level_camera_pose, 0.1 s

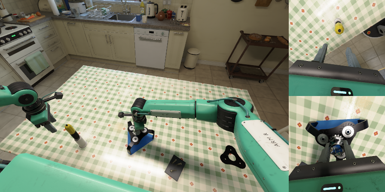R -44 679 371, -11 99 -4, -21 1 98, 35. L -432 523 310, 0 100 -1, 49 -1 -87, 52. Head 14 46. Camera 799, 0 72 69, 100 0 0
R489670343489599496479501598035 L392631328500600499549499413052 E500500

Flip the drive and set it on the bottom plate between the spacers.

R489670343489599497470499595000
